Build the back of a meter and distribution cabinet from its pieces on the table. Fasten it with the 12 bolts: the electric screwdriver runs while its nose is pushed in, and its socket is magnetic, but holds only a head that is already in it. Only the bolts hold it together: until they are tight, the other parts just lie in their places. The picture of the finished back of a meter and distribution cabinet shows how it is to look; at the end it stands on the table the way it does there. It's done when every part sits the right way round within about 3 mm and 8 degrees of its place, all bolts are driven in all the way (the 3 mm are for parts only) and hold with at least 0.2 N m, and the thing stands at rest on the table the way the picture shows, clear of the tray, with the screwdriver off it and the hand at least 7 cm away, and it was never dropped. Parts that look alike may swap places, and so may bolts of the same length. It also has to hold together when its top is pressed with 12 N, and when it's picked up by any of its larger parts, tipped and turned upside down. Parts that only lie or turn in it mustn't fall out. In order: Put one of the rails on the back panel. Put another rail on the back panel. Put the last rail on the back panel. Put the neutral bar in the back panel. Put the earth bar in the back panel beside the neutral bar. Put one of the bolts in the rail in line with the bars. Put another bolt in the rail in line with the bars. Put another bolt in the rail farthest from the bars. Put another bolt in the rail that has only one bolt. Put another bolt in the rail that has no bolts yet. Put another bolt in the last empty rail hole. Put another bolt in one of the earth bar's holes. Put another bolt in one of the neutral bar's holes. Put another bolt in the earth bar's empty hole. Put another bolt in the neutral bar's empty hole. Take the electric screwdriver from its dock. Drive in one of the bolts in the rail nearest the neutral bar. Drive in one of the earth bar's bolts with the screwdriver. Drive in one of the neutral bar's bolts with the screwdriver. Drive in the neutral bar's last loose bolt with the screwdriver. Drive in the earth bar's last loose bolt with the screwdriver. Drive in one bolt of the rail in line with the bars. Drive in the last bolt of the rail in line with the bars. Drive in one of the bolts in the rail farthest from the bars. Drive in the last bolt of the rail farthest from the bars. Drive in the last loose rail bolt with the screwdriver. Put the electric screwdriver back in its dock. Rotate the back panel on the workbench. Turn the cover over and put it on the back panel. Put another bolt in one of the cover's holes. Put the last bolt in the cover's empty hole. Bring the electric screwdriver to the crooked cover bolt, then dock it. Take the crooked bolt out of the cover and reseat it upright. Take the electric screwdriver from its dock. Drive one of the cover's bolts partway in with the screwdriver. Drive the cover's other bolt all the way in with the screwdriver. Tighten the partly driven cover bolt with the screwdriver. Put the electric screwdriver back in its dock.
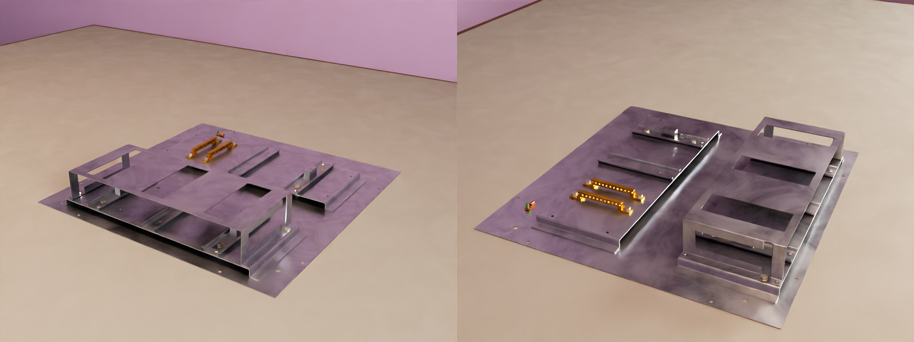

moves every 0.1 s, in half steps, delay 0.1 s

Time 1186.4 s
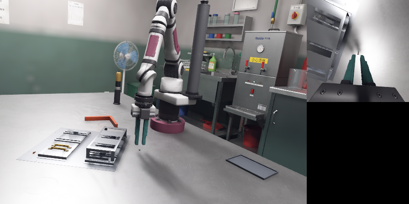C513 R494587450500600501597499523014

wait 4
R500500500500500500503
hold
hold
R500500500500500500497
